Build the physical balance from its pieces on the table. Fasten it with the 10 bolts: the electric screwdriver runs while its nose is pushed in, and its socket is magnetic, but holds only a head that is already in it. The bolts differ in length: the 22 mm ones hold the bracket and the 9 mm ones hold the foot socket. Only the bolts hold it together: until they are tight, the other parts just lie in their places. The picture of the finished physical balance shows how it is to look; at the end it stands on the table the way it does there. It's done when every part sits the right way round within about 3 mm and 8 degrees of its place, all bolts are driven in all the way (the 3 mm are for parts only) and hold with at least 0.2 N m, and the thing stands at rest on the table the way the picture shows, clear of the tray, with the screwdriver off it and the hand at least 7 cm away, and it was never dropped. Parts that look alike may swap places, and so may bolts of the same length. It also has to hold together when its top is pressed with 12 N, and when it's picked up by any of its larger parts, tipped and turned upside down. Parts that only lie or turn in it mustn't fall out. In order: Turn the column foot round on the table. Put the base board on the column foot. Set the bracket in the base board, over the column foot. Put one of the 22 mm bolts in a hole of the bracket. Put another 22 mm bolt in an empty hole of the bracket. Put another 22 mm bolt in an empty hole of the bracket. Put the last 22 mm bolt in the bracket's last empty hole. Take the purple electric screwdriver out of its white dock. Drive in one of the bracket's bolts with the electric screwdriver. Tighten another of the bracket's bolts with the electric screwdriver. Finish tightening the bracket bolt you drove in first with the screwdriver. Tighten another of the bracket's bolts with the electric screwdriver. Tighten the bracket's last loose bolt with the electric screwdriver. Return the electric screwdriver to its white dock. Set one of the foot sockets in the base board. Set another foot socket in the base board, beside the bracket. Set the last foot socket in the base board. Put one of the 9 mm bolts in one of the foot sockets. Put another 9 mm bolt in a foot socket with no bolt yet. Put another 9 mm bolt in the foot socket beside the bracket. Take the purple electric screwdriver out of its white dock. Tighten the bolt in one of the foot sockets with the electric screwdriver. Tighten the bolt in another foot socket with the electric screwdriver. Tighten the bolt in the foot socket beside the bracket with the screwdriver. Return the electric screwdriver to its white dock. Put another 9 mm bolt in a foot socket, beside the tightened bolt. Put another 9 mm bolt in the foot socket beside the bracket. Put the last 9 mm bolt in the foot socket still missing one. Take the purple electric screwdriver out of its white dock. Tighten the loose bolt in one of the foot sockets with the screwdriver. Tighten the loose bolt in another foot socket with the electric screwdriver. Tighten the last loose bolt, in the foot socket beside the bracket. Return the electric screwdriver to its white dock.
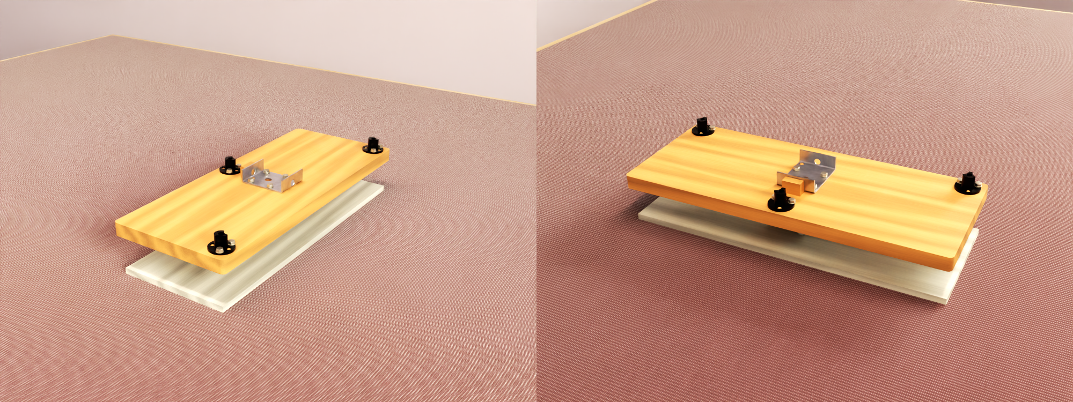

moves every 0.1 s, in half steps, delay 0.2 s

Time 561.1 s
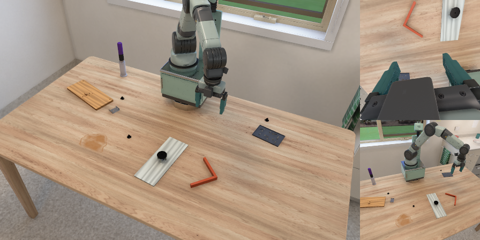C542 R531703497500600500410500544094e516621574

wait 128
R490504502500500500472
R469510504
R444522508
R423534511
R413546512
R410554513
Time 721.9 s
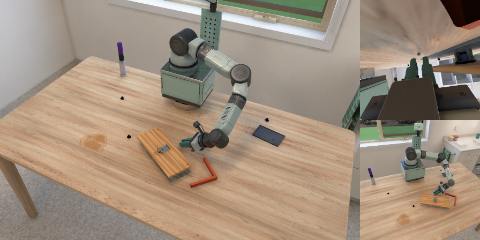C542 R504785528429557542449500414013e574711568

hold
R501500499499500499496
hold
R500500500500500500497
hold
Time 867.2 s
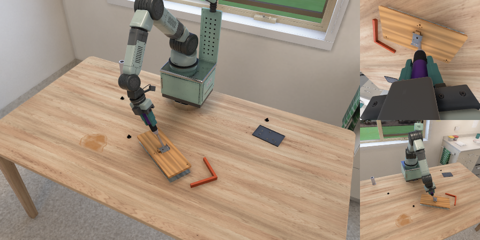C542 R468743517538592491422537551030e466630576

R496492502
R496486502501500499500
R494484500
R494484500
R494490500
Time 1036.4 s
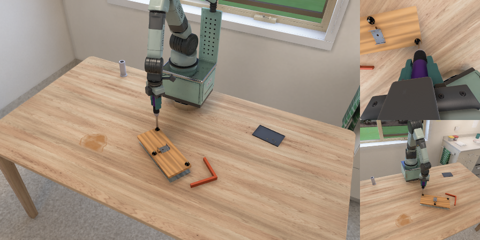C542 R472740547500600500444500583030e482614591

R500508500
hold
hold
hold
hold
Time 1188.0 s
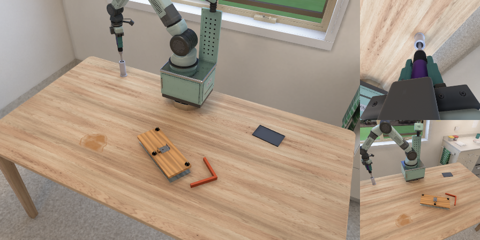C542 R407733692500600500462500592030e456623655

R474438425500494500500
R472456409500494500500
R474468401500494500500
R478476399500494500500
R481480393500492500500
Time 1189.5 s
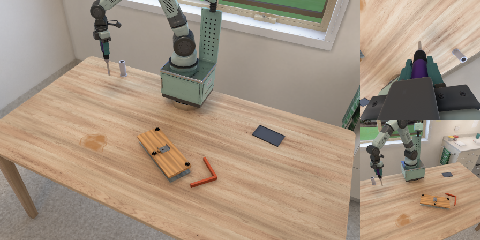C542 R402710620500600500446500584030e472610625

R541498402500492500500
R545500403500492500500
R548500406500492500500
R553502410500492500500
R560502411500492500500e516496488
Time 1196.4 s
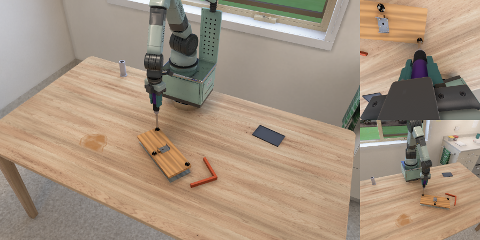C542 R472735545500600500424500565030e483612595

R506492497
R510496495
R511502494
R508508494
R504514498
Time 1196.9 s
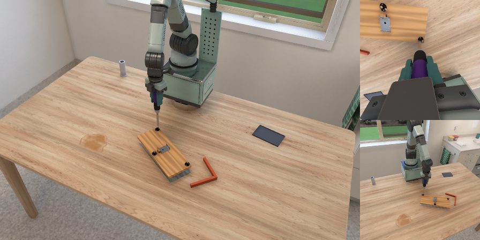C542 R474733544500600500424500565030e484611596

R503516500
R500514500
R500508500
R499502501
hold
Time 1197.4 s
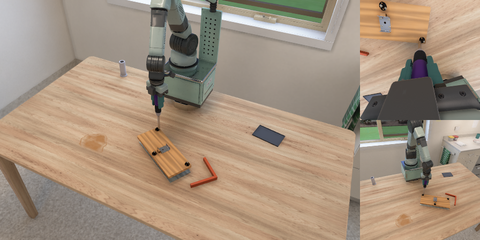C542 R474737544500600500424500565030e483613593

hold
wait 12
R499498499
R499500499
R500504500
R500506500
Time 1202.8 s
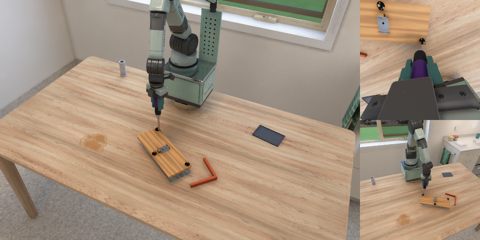C542 R474740544500600500424500565030e482614590

hold
hold
hold
hold
hold
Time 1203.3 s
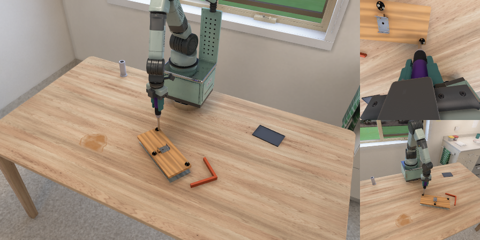C542 R474740544500600500424500565030e482615590

hold
R500508500
hold
hold
R499506501
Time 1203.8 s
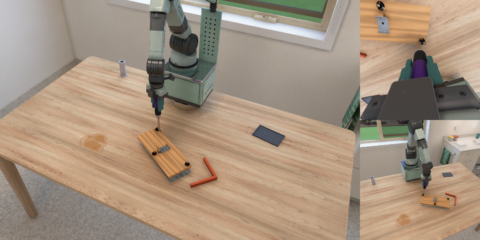C542 R474740544500600500424500565030e482615590

hold
hold
R500508500
hold
R500506500
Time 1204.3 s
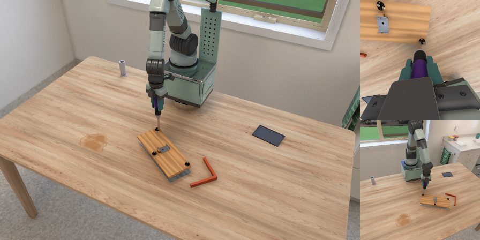C542 R474740544500600500424500565030e482615590

hold
hold
hold
hold
R500508500
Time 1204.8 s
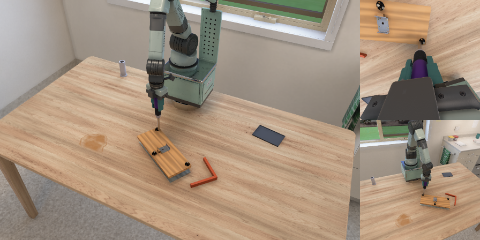C542 R474741544500600500424500565030e482615590

hold
hold
hold
hold
hold
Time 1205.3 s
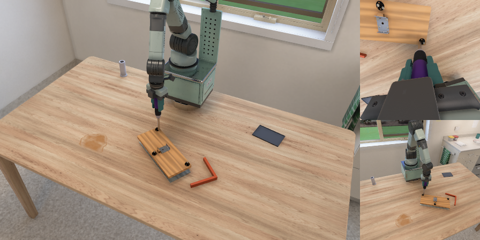C542 R474741544500600500424500565030e482615589

hold
hold
hold
R499508501
hold
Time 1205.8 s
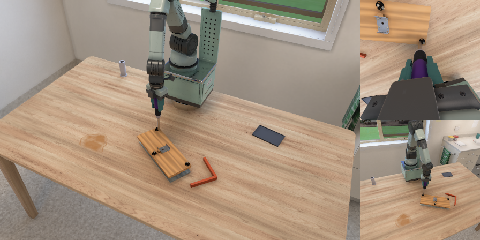C542 R474741544500600500424500565030e482615589

hold
R500506500
R500506500500502500500
hold
hold
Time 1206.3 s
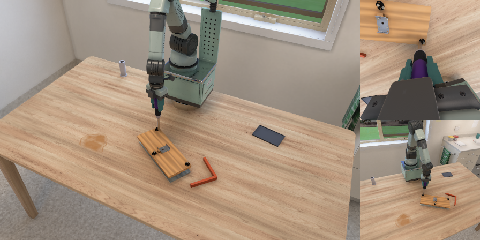C542 R474741544500600500424500565030e482615589

Re540498480
hold
hold
hold
hold
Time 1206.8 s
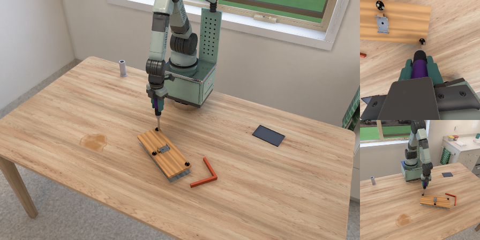C542 R474741544500600500424500565030e487614587

hold
R499502501
R500500500501500501500
R504500496504500504500
R508500488509500508500
R515502481516500512500
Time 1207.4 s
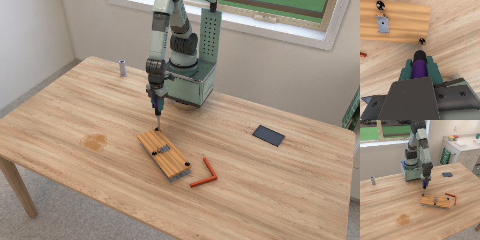C542 R474740544500600500424500565030e487614587

R519504474522500515500
R521508471525500517500
R521510471525500517500
R521512471525500517500
R520514472523500516500
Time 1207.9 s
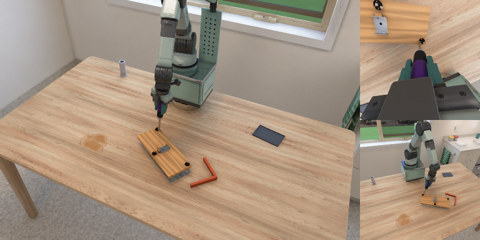C542 R478741538489598516425481563030e495619577

R519514476521500516500
R513510482516500512500
R507504490510500507500
R504498496506500503500
R503490497
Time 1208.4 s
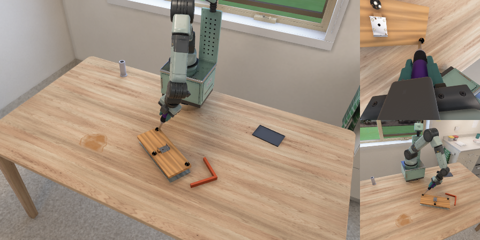C542 R483743531475590535429458557030e503628564

R504484496
R503482494
R501486496
R501492499
hold
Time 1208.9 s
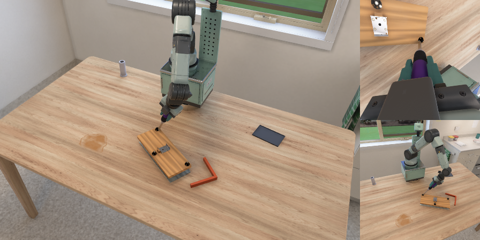C542 R484741530474589537430456556030e504629564

hold
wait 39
R501494499
R503484494
R508472488499496499500
R520466475493492496500
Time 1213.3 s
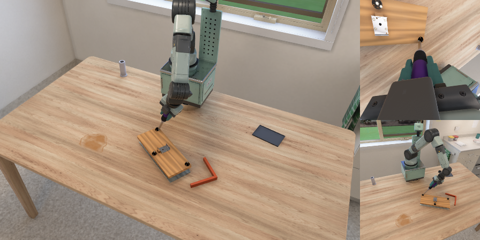C542 R484740530474589537430456556030e504628564

R531466460488490492500
R536472452488488489500
R537478447488486489500
R537482445487484488500
R534486445487486488500
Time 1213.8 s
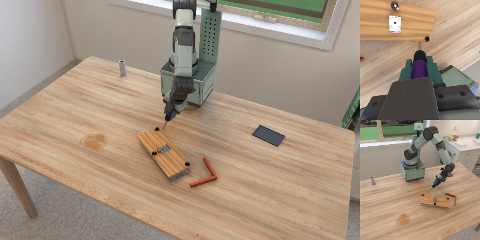C542 R490733522476593529424464554030e505625567

R533488443487486488500
R533492443487486488500
R533494443485486487500
R533496443488486486500
R533500440488486486500
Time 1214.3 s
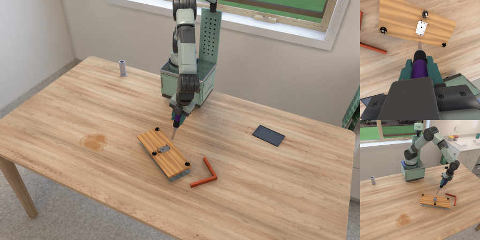C542 R499729507484598515414479546030e504626566

R530504441488488486500
R527508444488488486500
R525512449490490488500
R517516464492492490500
R510520477
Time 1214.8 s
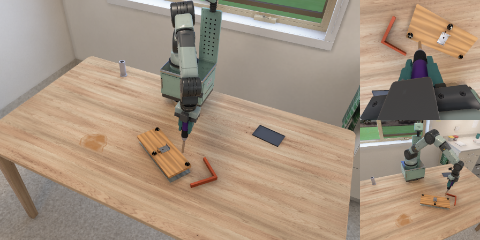C542 R508730492495600503407494537030e502631561

R504518490499498499500
R503514497
hold
hold
hold
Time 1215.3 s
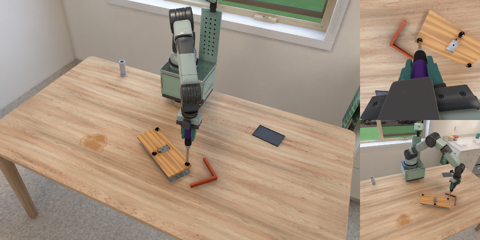C542 R510735487499600500406499533030e502635557

hold
hold
R500498500499500499500
hold
hold
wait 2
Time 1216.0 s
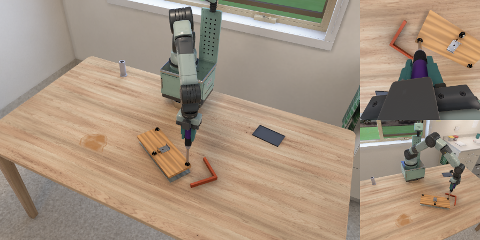C542 R510735487500600499406500533030e501635557

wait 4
R501500499
R501502499
R501504499
R500504500
R500506500
R500506500
R500508500
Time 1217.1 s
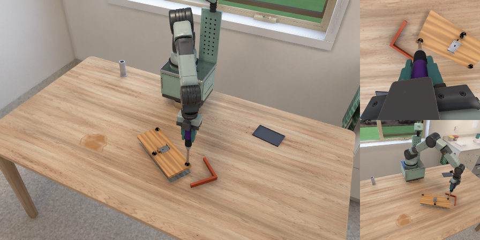C542 R510736487500600499406500534030e501636557

R499510501
R499510501
R500506503
R501502501
R501500501
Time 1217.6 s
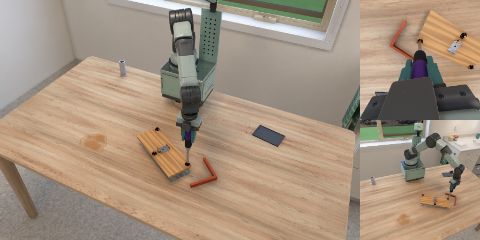C542 R510737486500600499406500534030e501636557

hold
hold
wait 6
R501500501
R501498501501498499500
R501496501500484500500
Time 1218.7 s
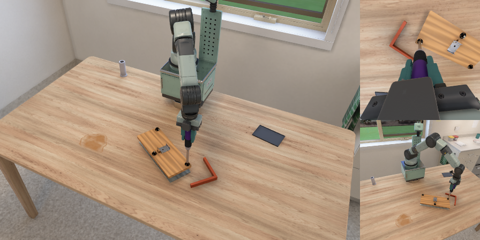C542 R510737487499600499406500534030e502636557

R500494500500470500500
R500494500500462500500
R499496499500462500500
R500496500500462500500
R500498500500464500500
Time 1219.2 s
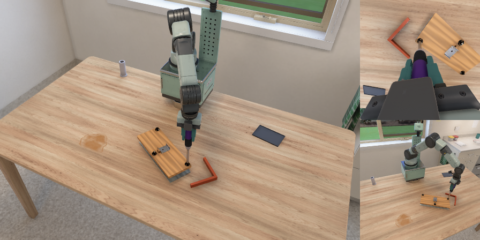C542 R510736487500600499401500512030e500636557

R500498500500462500500
R500498500500464500500
R500498500500476500500
hold
hold
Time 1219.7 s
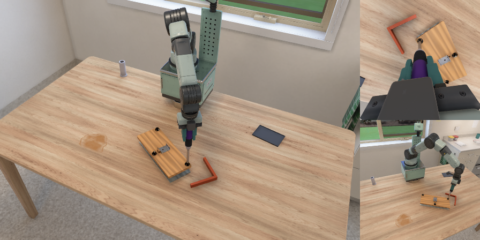C542 R510736487500600499402500480030e497636557

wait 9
R499502501
R499506501
R500510500
R500508500
R500504500
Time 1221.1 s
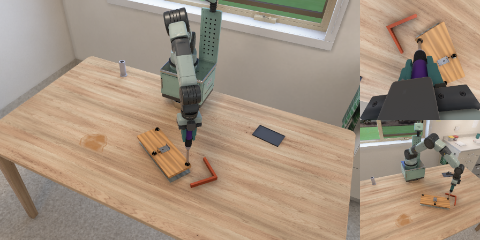C542 R510737487500600499402500478030e497637557

hold
R500502500
R500498500
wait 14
R500498500
R500492500
R500488500
R500484500
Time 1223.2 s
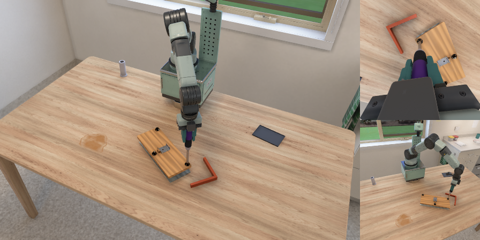C542 R510737487500600499402500478030e497637556

R500484500
R500484500
R501488499
R506492497
R510496495
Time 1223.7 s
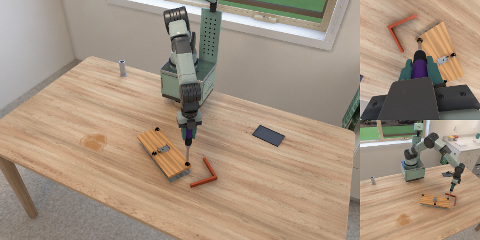C542 R510734487500600499402500479030e497636558

R511502497
R508508497
R504512498
R501516499
R500514500
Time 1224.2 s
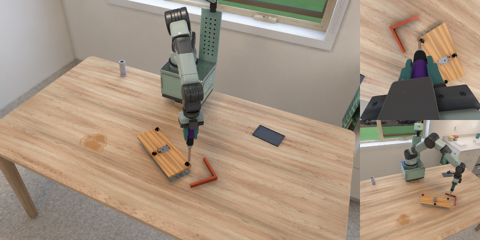C542 R512734486500600499402500478030e498636557

R500510500
hold
hold
hold
hold
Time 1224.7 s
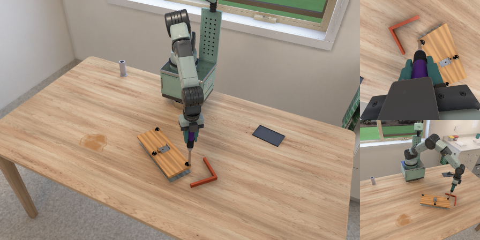C542 R512737486500600499402500478030e498638556

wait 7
R499498501
R497500500
R499502499
R500504500
R500504500
R500506500
R500506500
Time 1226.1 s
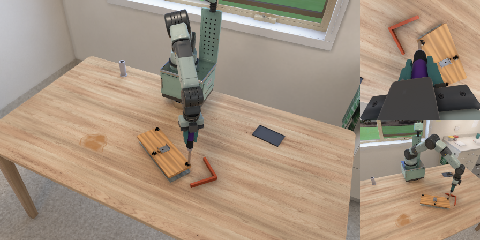C542 R512738486500600499402500478030e498638555

hold
R500500500
R500498500
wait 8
R500500500
R500508500
R500514500
R500516500
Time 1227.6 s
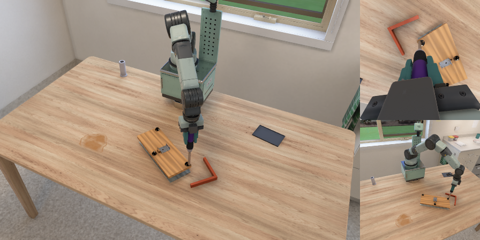C542 R512739486500600499402500478030e498638555

hold
R499512501
hold
hold
hold
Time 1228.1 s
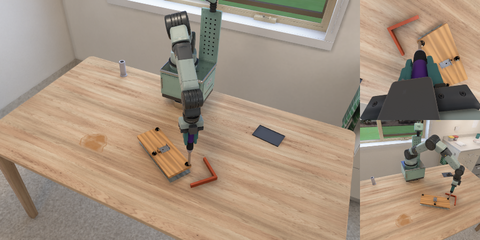C542 R512740486500600500402500478030e498639554

R500510500
hold
hold
hold
hold
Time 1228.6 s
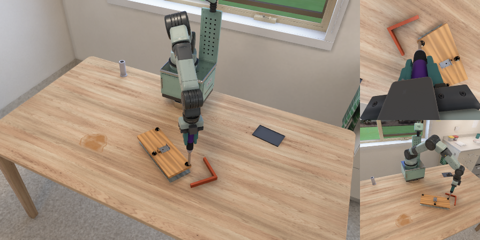C542 R512740486500600500402500478030e498639554

hold
R499510501
hold
hold
hold
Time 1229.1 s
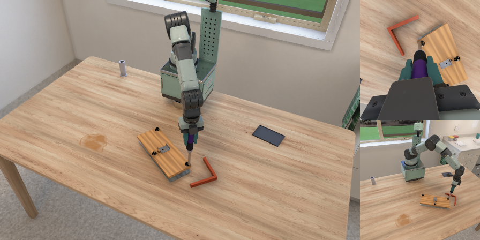C542 R512740486500600500402500478030e498639554

hold
R500510500
hold
hold
R499510501
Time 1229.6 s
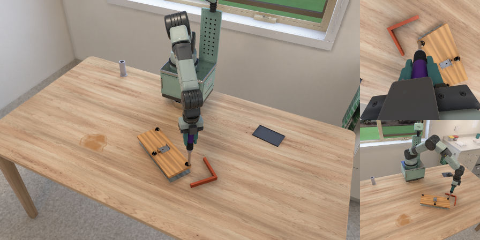C542 R512741486500600500402500478030e498639554

hold
hold
hold
hold
hold
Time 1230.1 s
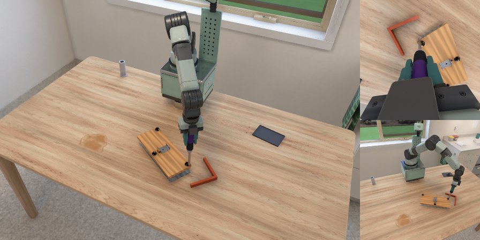C542 R512741486500600500402500478030e498639554

R500510500
hold
hold
R499510501
hold
